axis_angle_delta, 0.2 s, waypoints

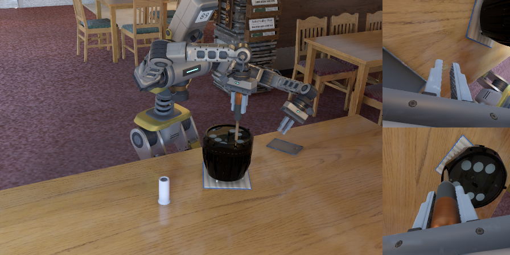R 507 -176 347, 0 0 -100, -100 -8 0, 31. L 490 193 123, -20 -59 -78, -59 -57 57, 14. Base. Camera 1382 -1405 991, -60 67 -44, 74 68 2

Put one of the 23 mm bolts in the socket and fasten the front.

right position: 0.0 0.0 0.1; gripper: 0.0
left position: 0.4 1.5 -0.9; rotation: 0.20 -0.61 -0.77 16.3
base: 0.0 0.0 0.0
